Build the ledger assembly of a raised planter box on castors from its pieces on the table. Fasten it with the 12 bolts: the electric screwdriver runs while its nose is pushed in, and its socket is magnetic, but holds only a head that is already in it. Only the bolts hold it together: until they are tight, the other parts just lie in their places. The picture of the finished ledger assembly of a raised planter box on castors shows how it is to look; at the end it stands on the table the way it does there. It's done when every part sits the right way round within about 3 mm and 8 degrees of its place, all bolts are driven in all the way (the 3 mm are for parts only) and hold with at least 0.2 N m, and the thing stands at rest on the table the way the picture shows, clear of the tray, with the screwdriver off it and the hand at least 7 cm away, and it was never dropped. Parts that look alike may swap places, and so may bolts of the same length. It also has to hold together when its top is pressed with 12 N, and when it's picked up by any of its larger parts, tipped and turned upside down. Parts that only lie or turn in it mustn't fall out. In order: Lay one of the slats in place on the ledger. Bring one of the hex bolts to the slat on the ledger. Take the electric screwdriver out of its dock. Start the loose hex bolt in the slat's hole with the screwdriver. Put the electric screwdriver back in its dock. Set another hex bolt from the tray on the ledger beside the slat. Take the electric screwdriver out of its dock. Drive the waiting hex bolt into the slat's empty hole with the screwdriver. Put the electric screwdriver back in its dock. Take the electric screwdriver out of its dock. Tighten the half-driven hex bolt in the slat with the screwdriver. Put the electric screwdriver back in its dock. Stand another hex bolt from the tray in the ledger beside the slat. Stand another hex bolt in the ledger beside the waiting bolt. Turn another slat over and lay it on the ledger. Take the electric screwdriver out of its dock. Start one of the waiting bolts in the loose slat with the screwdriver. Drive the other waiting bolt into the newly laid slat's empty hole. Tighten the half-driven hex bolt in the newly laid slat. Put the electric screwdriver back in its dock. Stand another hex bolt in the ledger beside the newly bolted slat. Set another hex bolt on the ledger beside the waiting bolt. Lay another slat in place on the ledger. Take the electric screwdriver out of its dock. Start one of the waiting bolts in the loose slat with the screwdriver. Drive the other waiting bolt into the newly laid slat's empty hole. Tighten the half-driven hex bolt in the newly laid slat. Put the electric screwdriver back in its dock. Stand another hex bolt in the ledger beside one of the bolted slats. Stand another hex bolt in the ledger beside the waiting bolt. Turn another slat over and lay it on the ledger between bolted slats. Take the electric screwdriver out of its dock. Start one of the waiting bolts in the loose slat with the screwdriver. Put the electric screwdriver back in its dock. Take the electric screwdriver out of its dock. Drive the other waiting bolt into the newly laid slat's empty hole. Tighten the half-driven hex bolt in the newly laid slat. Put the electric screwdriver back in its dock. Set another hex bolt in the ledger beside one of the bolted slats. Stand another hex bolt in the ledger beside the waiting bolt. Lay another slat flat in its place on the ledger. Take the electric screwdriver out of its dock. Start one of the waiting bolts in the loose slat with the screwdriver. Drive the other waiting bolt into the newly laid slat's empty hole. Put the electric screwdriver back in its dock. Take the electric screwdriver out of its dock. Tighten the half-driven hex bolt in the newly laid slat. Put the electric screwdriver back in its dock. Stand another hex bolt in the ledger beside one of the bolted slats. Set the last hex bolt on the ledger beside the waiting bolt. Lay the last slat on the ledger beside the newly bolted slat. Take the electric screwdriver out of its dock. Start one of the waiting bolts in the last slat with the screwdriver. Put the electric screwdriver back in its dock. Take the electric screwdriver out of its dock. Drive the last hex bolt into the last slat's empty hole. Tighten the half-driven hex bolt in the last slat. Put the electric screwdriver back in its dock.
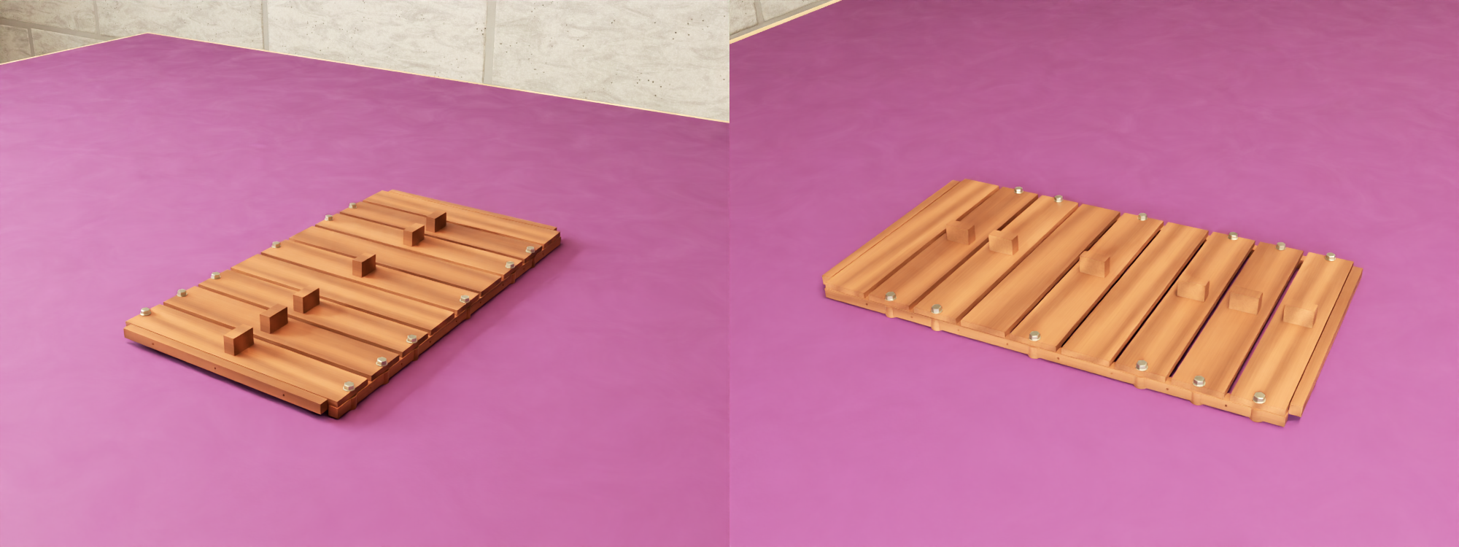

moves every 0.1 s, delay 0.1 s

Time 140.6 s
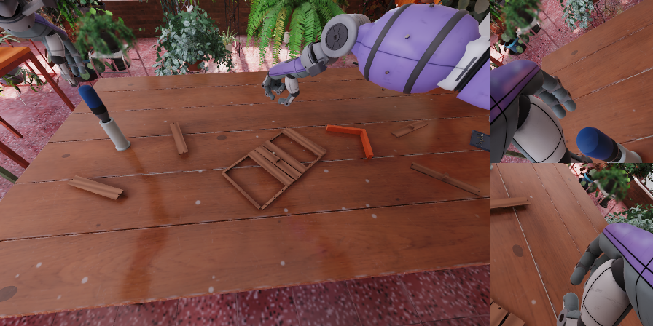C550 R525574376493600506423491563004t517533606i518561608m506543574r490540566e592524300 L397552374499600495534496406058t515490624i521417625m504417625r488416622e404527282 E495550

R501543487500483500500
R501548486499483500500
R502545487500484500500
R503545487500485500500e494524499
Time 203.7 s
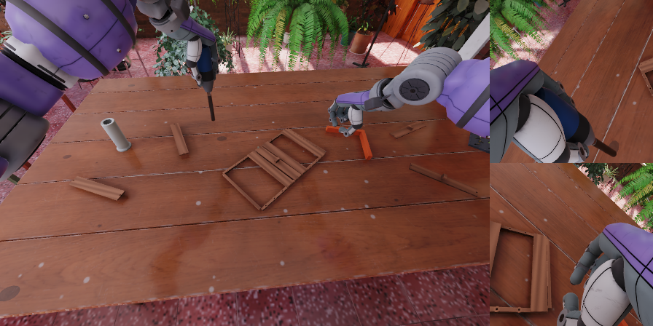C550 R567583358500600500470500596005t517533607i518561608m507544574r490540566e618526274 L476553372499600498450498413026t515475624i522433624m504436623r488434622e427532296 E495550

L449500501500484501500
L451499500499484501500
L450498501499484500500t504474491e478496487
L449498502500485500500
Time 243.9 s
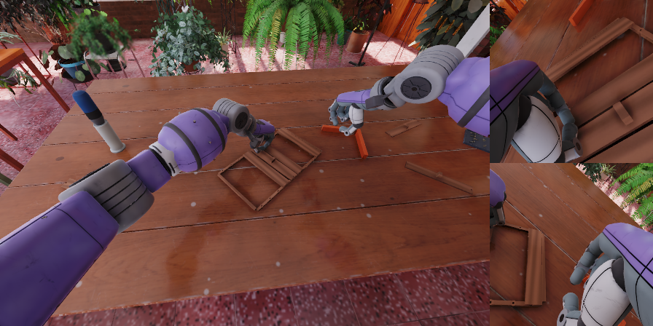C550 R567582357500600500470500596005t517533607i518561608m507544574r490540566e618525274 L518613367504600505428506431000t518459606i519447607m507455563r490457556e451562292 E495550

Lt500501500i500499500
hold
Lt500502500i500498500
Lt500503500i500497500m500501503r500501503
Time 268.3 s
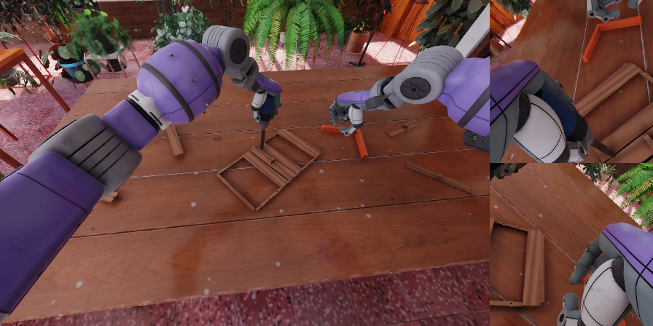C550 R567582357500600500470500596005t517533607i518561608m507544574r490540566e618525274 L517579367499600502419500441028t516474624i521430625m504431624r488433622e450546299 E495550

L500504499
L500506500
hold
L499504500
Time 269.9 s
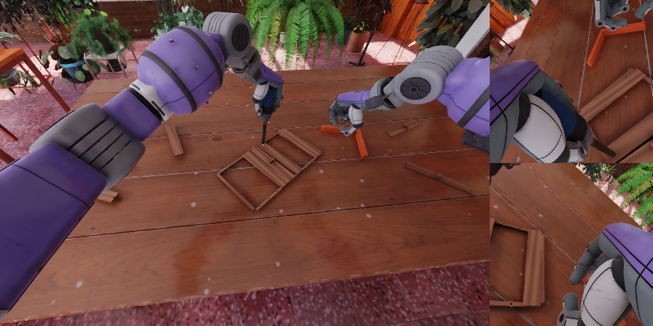C550 R567582357500600500470500596005t517533607i518561608m507544574r490540566e618525274 L518574369499600501419500441028t515474624i521430625m504431624r488433622e452543300 E495550

hold
hold
hold
L502496497m501506498
L505493492
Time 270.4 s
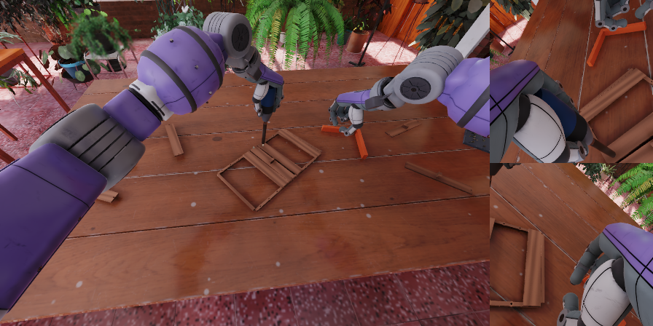C550 R567582357500600500470500596005t517533607i518561608m507544574r490540566e618525274 L518574369499600502419500441028t515474624i521430625m504431624r488433622e452543300 E495550

L511493482
L519497471500500501500
L525499463
L527499462
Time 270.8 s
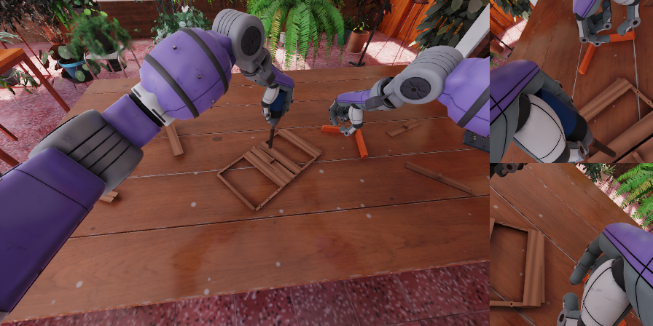C550 R567582357500600500470500596005t517533607i518561608m507544574r490540566e618525274 L523572361498600502419500441028t515474624i521430625m505431624r488433622e451545299 E495550

L527499463499500500500e504505499
L526501464
L522500470
L516500478
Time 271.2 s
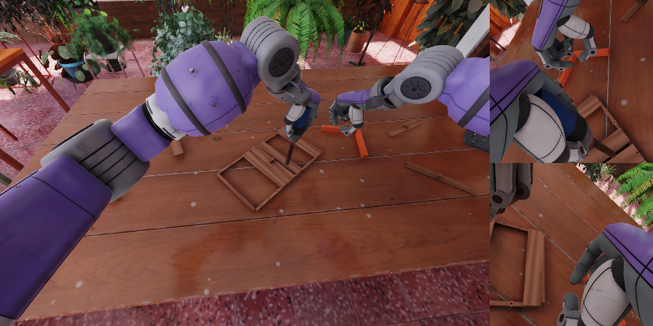C550 R567582357500600500470500596005t517533607i518561608m507544574r490540566e618525274 L534572345498600501419499441028t515474624i521430625m505431624r488433622e453548298 E495550

L509500487
L504500494
hold
hold
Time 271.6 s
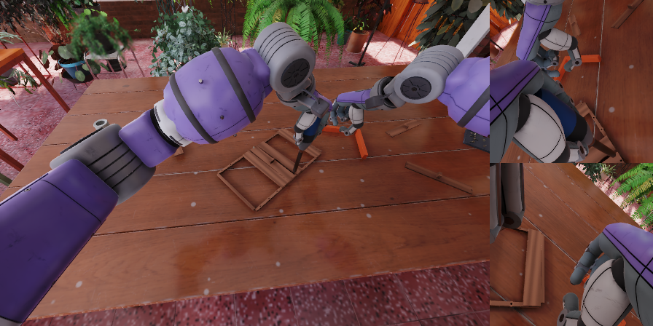C550 R567582357500600500470500596005t517533607i518561608m507544574r490540566e618525274 L539573339498600501419499441028t515474624i521430625m505431624r488433622e454549298 E495550

Lm500507497
hold
hold
L499501499
L498503498
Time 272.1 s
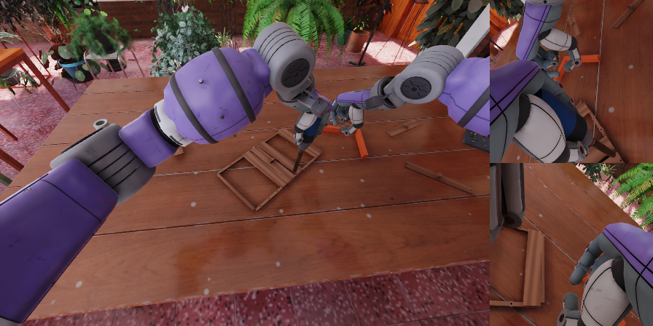C550 R567582357500600500470500596005t517533607i518561608m507544574r490540566e618525274 L539573339498600501419499441028t515474624i521430625m504431624r488433622e455549298 E495550

L498504498
L498504498
L498504498
L499504499
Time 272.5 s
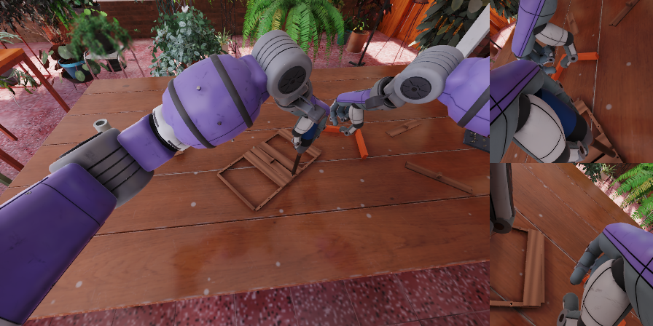C550 R567582357500600500470500596005t517533607i518561608m507544574r490540566e618525274 L538575338498600501419499441028t515474624i521430625m504431624r488433622e453550297 E495550

L500504500
L500504500
L500504499
L500499500
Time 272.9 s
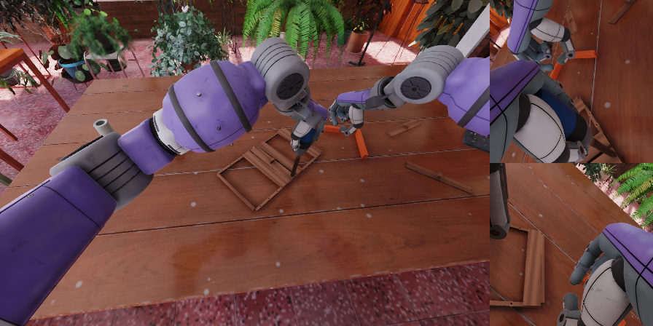C550 R567582357500600500470500596005t517533607i518561608m507544574r490540566e618525274 L538577338498600501419499441028t515474624i521431625m504431624r488433622e453552297 E495550

L500499500i499516496
hold
hold
hold
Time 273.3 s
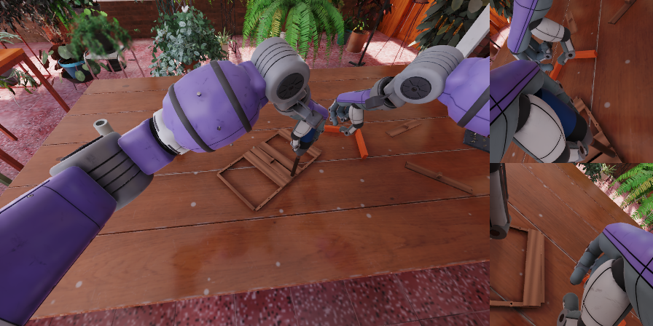C550 R567582357500600500470500596005t517533607i518561608m507544574r490540566e618525274 L538577338498600501419499441028t515473624i521430625m504431624r488433622e453552297 E495550

hold
hold
hold
L500498499
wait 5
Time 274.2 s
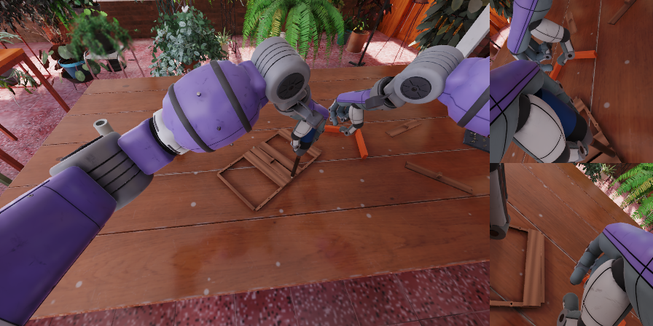C550 R567582357500600500470500596005t517533607i518561608m507544574r490540566e618525274 L538577338498600501419499441028t515473624i521430625m504431624r488433622e453552297 E495550

hold
L500500500
L500501500
L500502500
L500502500
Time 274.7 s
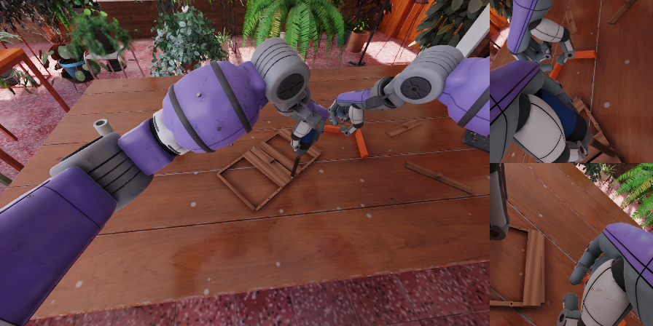C550 R567582357500600500470500596005t517533607i518561608m507544574r490540566e618525274 L538577338498600501419499441028t515473624i521430625m504431624r488433622e453552297 E495550

L501502500i499517495
L500501500
L500500499
L500500499
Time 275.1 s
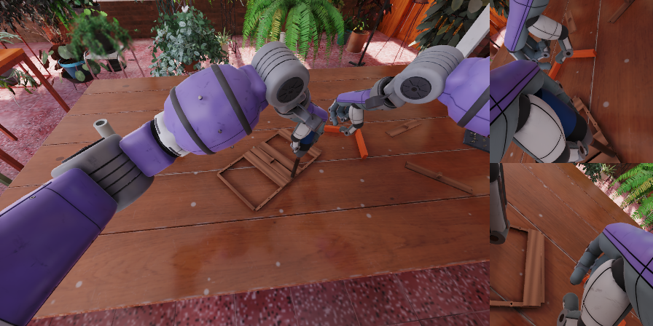C550 R567582357500600500470500596005t517533607i518561608m507544574r490540566e618525274 L538578338498600501419499441028t515473624i521430625m504431624r488433622e453553296 E495550

L500501499
L500502500
L500499500
hold
L500499500
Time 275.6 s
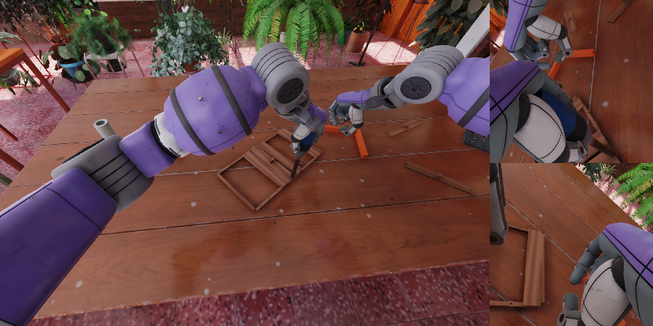C550 R567582357500600500470500596005t517533607i518561608m507544574r490540566e618525274 L538578337498600501419499441028t515473624i521430625m504431624r488433622e453553296 E495550

hold
hold
hold
hold
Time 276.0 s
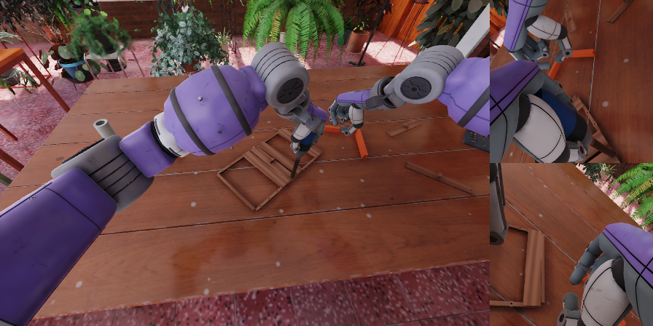C550 R567582357500600500470500596005t517533607i518561608m507544574r490540566e618525274 L538578337498600501419499441028t515473624i521430625m504431624r488433622e453553296 E495550

hold
L500498500
L500497501
L501498501
L500500499
hold
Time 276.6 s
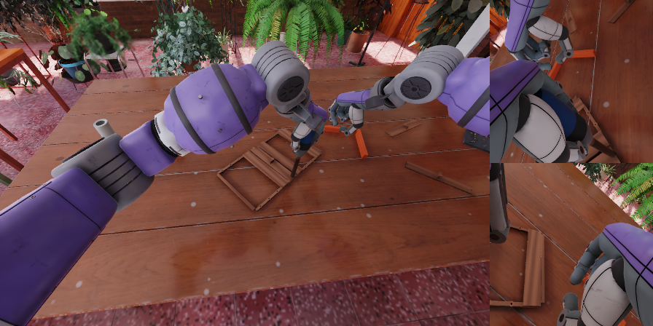C550 R567582357500600500470500596005t517533607i518561608m507544574r490540566e618525274 L538578338498600501419499441028t515473624i521430625m504431624r488433622e453552296 E495550

hold
hold
hold
hold
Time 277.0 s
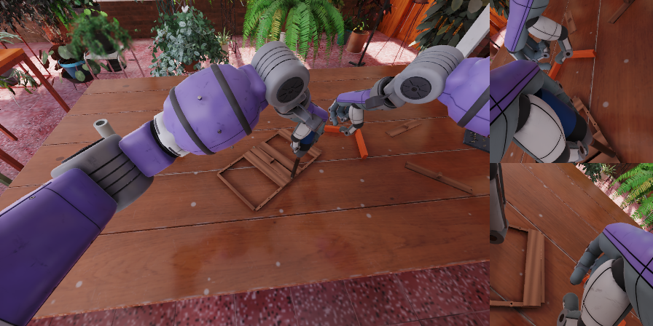C550 R567582357500600500470500596005t517533607i518561608m507544574r490540566e618525274 L538578337498600501419499441028t515473624i521430625m504431624r488433622e453553296 E495550

hold
L500499501
hold
L501498500m500506498
L501498500
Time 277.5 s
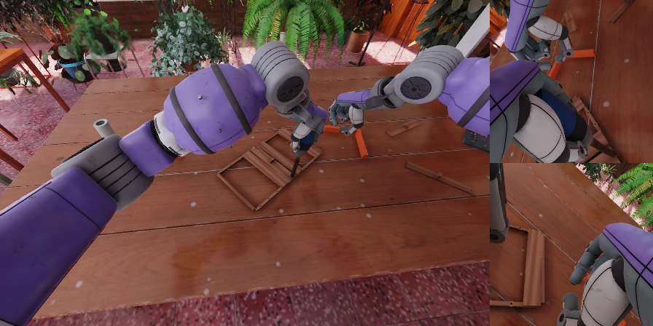C550 R567582357500600500470500596005t517533607i518561608m507544574r490540566e618525274 L538578338498600501419499441028t515473624i521430625m504431624r488433622e453552296 E495550

hold
Lt502473490
hold
L500500500
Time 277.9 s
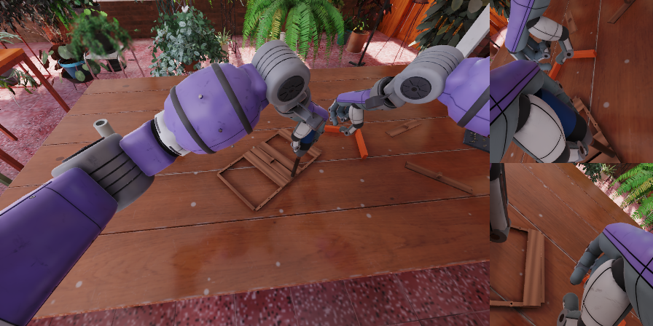C550 R567582357500600500470500596005t517533607i518561608m507544574r490540566e618525274 L538578338498600501419499441028t515473624i521430625m504431624r488433622e453552296 E495550

L500501500
L499501500500500501500
L499501500
L500501499
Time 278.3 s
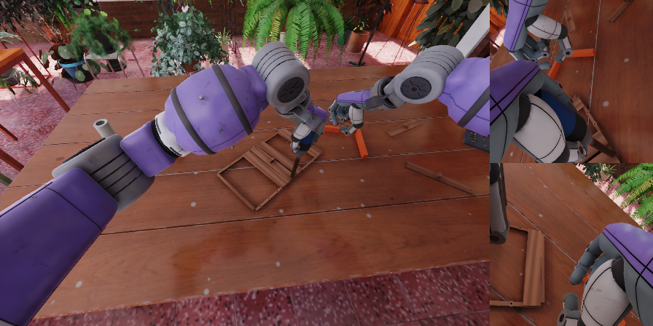C550 R567582357500600500470500596005t517533607i518561608m507544574r490540566e618525274 L538578338498600501419499441028t515473623i521430625m504431624r488433622e453553296 E495550

L500499500
L500499500t503473490
hold
hold
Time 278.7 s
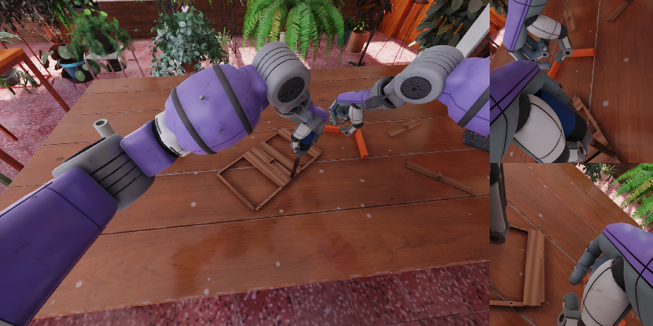C550 R567582357500600500470500596005t517533607i518561608m507544574r490540566e618525274 L538578338497600501419498441028t515473623i521430625m504431624r488433622e453552296 E495550

hold
hold
hold
hold
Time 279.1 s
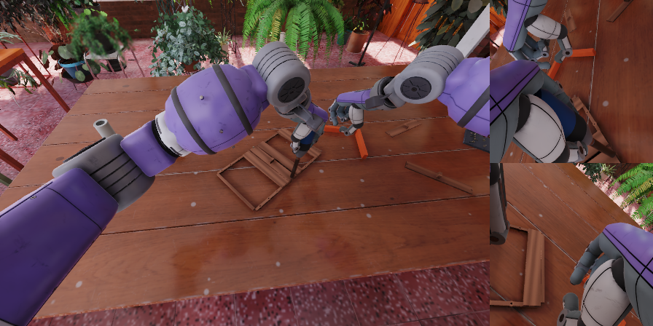C550 R567582357500600500470500596005t517533607i518561608m507544574r490540566e618525274 L538578338497600501419498441028t515473623i521430625m504431624r488433622e453552296 E495550

L500498500
L500497500
L501497501
hold
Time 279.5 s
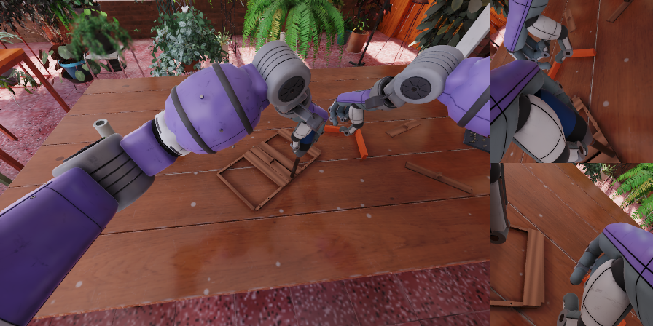C550 R567582357500600500470500596005t517533607i518561608m507544574r490540566e618525274 L538578338497600501419498441028t515473623i521430625m504431624r488433622e453552296 E495550

hold
hold
L500500500
L500501500
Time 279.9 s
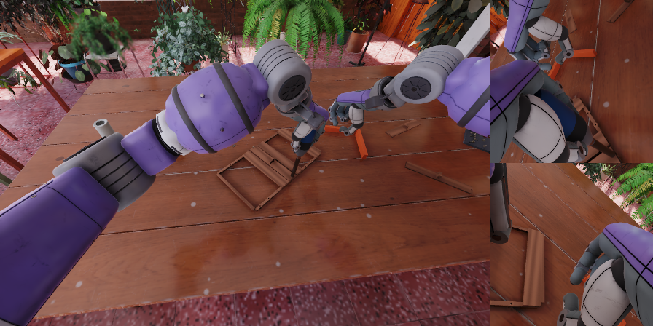C550 R567582357500600500470500596005t517533607i518561608m507544574r490540566e618525274 L538578338497600501419498441028t515473623i521430625m504431624r488433622e454552297 E495550

L500502500
L500502500
L500499500
hold
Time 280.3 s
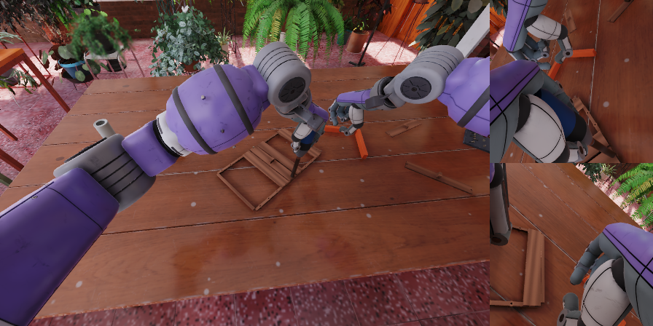C550 R567582357500600500470500596005t517533607i518561608m507544574r490540566e618525274 L538579338497600501419499441028t515473623i521430625m504431624r488433622e454552297 E495550

hold
hold
hold
hold
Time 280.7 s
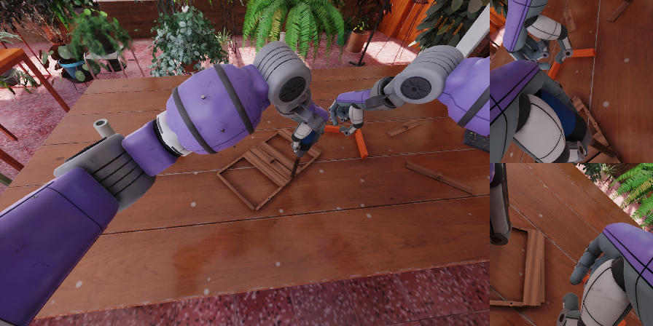C550 R567582357500600500470500596005t517533607i518561608m507544574r490540566e618525274 L538578338497600501419498441028t515473623i521430625m504431624r488433622e454552297 E495550

hold
hold
L500498500
L500497500
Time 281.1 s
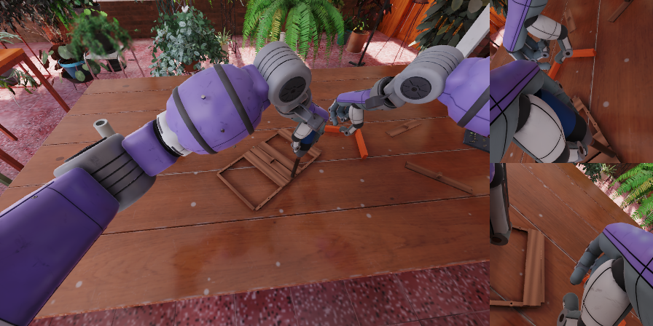C550 R567582357500600500470500596005t517533607i518561608m507544574r490540566e618525274 L538578338497600501419498441028t515473623i521430625m504431624r488433622e454552297 E495550

hold
L501499500
hold
hold
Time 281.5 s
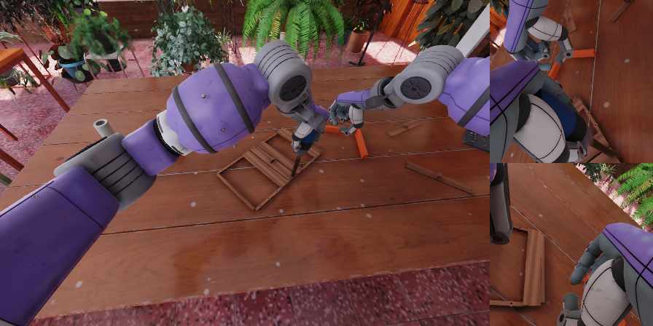C550 R567582357500600500470500596005t517533607i518561608m507544574r490540566e618525274 L538578338497600501419498441028t515473623i521430625m504431624r488433622e454552297 E495550

hold
L500500500
L499501500
L499502500
L500499500
hold
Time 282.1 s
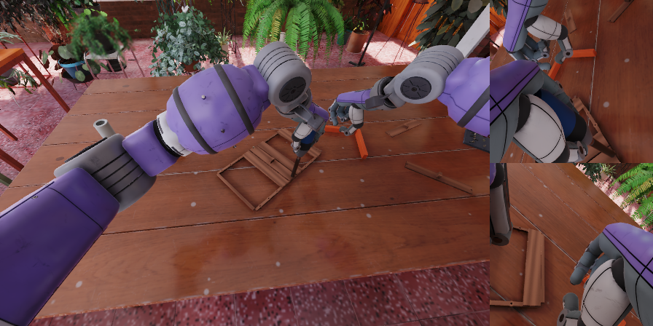C550 R567582357500600500470500596005t517533607i518561608m507544574r490540566e618525274 L538579338498600501419499441028t515473623i521430625m504431624r488433622e454552297 E495550

hold
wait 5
L500498499
L500497499
hold
